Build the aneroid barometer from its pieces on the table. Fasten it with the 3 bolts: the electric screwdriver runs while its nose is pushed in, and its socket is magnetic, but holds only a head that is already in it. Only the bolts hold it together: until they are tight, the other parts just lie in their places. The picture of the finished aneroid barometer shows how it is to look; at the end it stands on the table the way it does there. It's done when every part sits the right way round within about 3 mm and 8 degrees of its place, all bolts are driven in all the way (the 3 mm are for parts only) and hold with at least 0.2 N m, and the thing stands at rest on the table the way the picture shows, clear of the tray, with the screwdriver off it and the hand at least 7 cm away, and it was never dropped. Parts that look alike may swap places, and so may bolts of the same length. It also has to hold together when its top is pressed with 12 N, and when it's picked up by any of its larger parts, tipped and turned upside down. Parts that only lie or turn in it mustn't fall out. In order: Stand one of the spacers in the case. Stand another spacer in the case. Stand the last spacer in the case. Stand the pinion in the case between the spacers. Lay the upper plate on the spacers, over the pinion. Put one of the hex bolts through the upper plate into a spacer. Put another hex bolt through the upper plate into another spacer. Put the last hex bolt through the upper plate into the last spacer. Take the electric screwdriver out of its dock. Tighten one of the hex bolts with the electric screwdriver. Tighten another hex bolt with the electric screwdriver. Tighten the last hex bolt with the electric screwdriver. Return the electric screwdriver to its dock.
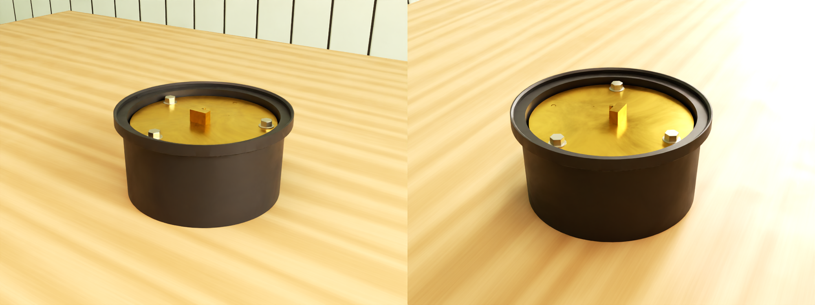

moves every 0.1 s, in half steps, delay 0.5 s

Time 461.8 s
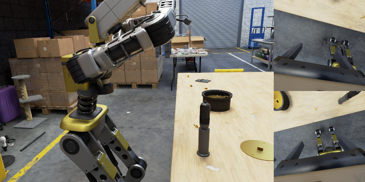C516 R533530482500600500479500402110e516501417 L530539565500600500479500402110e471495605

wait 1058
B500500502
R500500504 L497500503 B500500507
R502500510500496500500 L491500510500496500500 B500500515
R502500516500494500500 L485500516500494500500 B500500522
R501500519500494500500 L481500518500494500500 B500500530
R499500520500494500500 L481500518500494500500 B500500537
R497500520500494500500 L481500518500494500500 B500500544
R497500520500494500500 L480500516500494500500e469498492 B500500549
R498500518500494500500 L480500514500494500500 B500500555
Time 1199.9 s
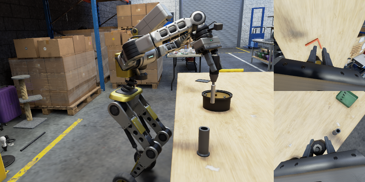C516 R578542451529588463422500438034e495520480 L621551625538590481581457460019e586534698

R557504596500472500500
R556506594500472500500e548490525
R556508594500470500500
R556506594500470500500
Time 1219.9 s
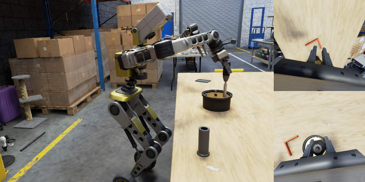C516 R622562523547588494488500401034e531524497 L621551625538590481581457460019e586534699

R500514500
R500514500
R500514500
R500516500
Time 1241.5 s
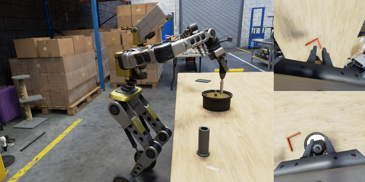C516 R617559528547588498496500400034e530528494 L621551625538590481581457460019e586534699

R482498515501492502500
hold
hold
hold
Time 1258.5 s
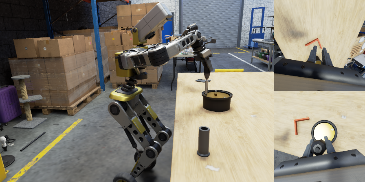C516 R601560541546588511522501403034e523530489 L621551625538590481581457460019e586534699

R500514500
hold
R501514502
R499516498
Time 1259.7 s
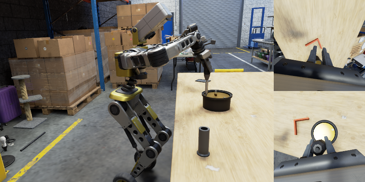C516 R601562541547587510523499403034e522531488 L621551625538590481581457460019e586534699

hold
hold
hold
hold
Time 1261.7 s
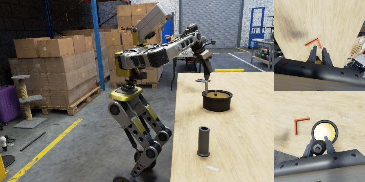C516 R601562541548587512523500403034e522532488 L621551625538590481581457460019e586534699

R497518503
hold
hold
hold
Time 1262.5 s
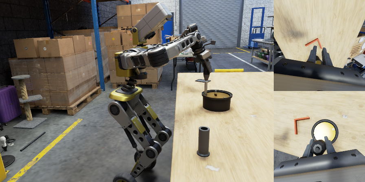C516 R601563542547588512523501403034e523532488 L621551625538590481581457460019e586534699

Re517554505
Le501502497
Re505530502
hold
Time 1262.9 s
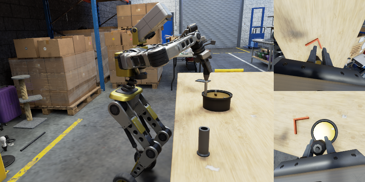C516 R600563541546588512523501403034e523531488 L620551625538590481581457460019e586534699

hold
hold
hold
hold
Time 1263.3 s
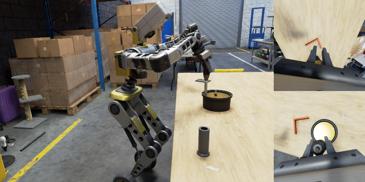C516 R600563541546588512523501403034e525538489 L620551625538590481581457460019e585533699

hold
hold
hold
hold
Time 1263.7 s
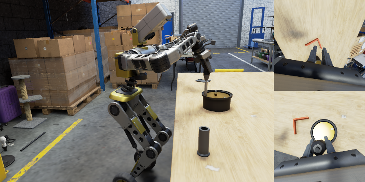C516 R600563541546588511523500403034e525537489 L620551625538590481581457460019e586534698

hold
hold
hold
hold
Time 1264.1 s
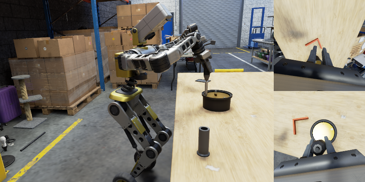C516 R600563541546588510523499403034e525537489 L620551625538590481581457460019e586534698

hold
hold
R494518502
R500518504
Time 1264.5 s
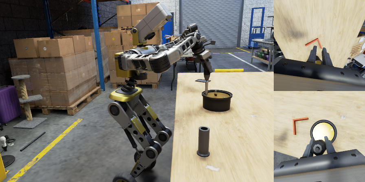C516 R600563540546588510523499403034e524537489 L620551625538590481581457460019e586534698

hold
hold
hold
hold
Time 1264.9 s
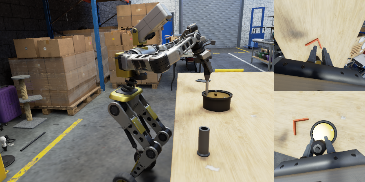C516 R601563540547588510523498403034e524538489 L620551625538590481581457460019e586534698

hold
hold
hold
hold
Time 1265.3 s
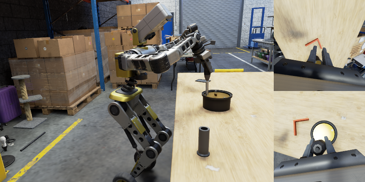C516 R601563540548587510523498403034e524538489 L621551625538590481581457460019e586534699

R503518503
hold
hold
hold
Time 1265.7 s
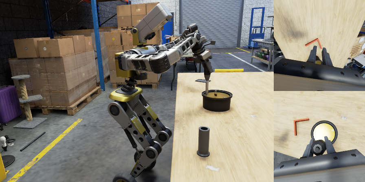C516 R601563540548587510523499403034e524538489 L621551625538590481581457460019e586534699

hold
hold
hold
hold
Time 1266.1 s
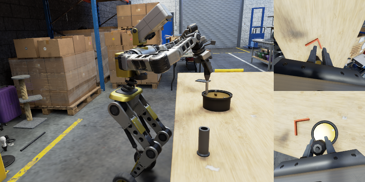C516 R601563541548587511523499403034e524538489 L621551625538590481581457460019e586534699

hold
R504516500
hold
R497516497
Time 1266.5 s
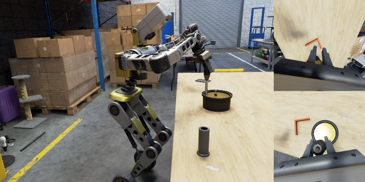C516 R601563541548587511523500403034e524538489 L621551625538590481581457460019e586534699

hold
hold
hold
hold
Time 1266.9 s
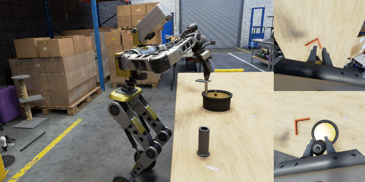C516 R601563541548587512523501403034e524538489 L621551625538590481581457460019e586534699

hold
hold
hold
Re503512501
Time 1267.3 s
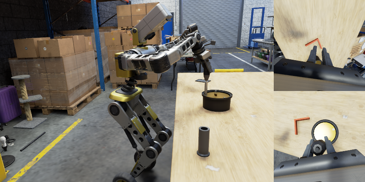C516 R601563542547587512523501403034e524538489 L621551625538590481581457460019e586534699

hold
hold
R504514500
hold
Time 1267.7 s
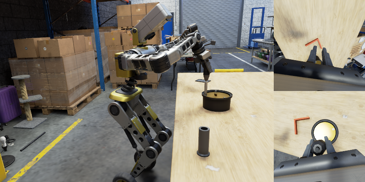C516 R601563542547588512523501403034e524538489 L621551625538590481581457460019e586534699

R497518497
hold
hold
hold
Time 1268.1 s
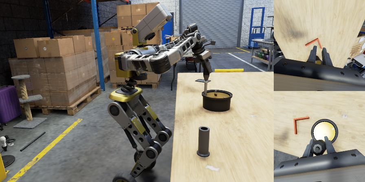C516 R600563541546588512523501403034e525539489 L621551625538590481581457460019e586534698

hold
R496520501
hold
R502516495
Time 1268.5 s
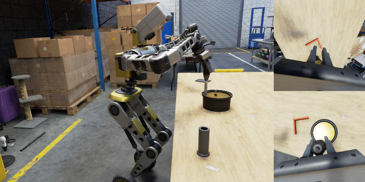C516 R600563541546588512523501403034e525539489 L620551625538590481581457460019e586534698

hold
hold
hold
hold
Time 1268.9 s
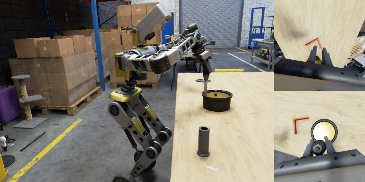C516 R600563541546588512523501403034e525539489 L620551625538590481581457460019e586534698

R498518494
hold
hold
hold
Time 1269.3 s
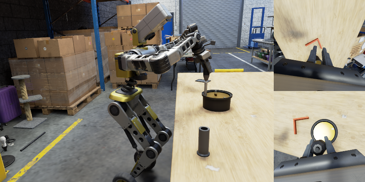C516 R600563541546588512523501403034e525539489 L620551625538590481581457460019e586534698

hold
hold
hold
R504518500
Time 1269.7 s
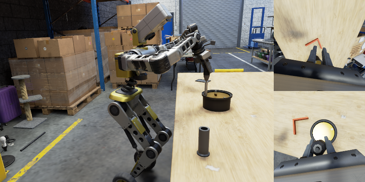C516 R600563541546588511523500403034e525539489 L620551625538590481581457460019e586534698

hold
hold
hold
hold
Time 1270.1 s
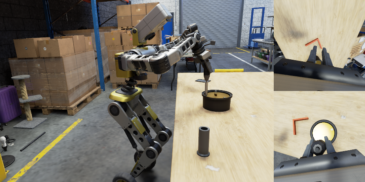C516 R600563541546588510523499403034e525539489 L620551625538590481581457460019e586534698

hold
hold
hold
hold
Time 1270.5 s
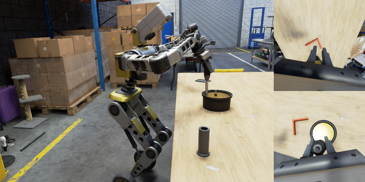C516 R600563540547588510523498403034e525539489 L620551625538590481581457460019e586534698

hold
R500516494
hold
R497518503
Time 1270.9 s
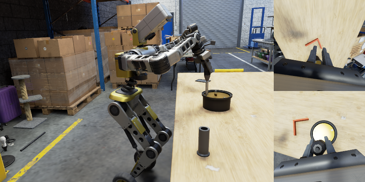C516 R601563540548587510523498403034e524539489 L620551625538590481581457460019e586534698

hold
hold
hold
hold
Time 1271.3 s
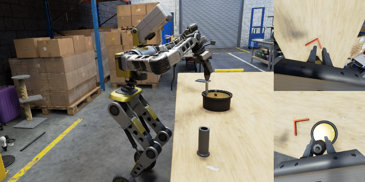C516 R601563540548587510523499403034e524539489 L621551625538590481581457460019e586534698

hold
hold
hold
hold
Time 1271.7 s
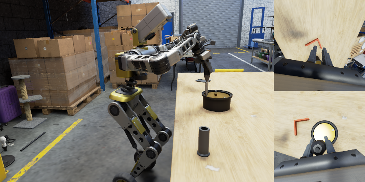C516 R601563541548587511523500403034e524539489 L621551625538590481581457460019e586534698

hold
hold
hold
hold
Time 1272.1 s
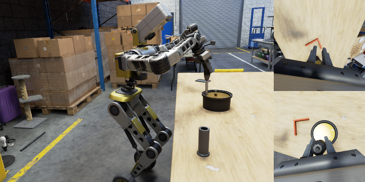C516 R601563540548587510523499403034e524539489 L621551625538590481581457460019e586534698

hold
hold
hold
hold
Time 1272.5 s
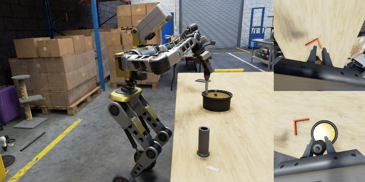C516 R601563541548587511523500403034e524539489 L621551625538590481581457460019e586534698

hold
hold
hold
hold
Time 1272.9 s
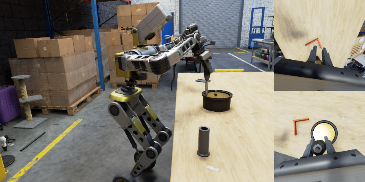C516 R601563540548587510523499403034e524539489 L621551625538590481581457460019e586534698

hold
hold
hold
hold
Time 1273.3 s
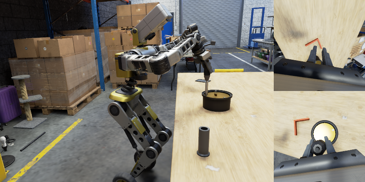C516 R601563541548587511523500403034e524539489 L621551625538590481581457460019e586534698

hold
hold
hold
hold
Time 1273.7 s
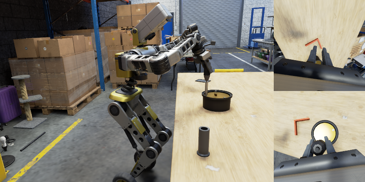C516 R601563541548587511523500403034e524539489 L621551625538590481581457460019e586534698

hold
hold
hold
hold
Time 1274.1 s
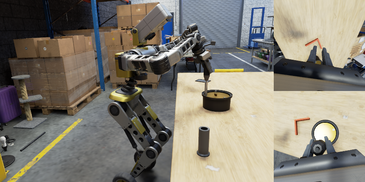C516 R601563541548587512523501403034e524540489 L621551625538590481581457460019e586534698

hold
hold
hold
hold
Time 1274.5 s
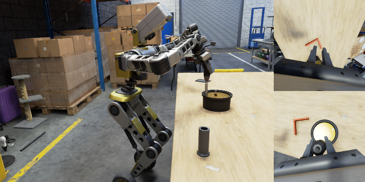C516 R601564541548587511523500403034e524540489 L621551625538590481581457460019e586534698

hold
hold
hold
hold
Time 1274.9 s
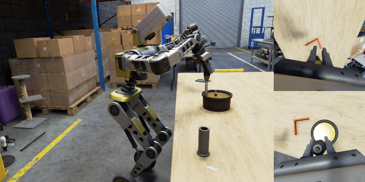C516 R601564541548587511523500403034e524540489 L621551625538590481581457460019e586534698

hold
hold
hold
hold
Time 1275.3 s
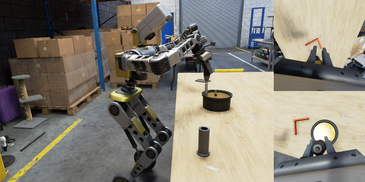C516 R601564541548587511523500403034e524540489 L621551625538590481581457460019e586534698

hold
hold
hold
hold
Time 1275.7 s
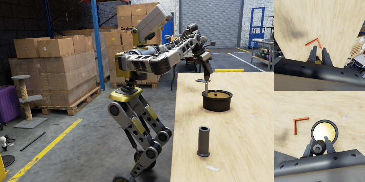C516 R601564541548587512524500403034e524540489 L621551625538590481581457460019e586534698

hold
hold
hold
hold
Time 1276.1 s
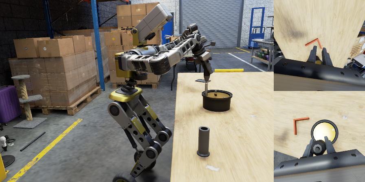C516 R601564541547587512524500403034e524540489 L621551625538590481581457460019e586534698

hold
hold
hold
hold
